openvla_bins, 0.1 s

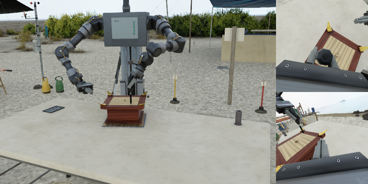R -329 3 1949, 57 37 -73, -82 16 -55, 2. L -59 -41 1817, -55 84 6, -26 -24 94, 31. Base. Camera 698, -2 -97 -26

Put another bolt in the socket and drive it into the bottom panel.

128 128 128 128 128 128 0 128 128 128 128 128 128 1 128 128 128
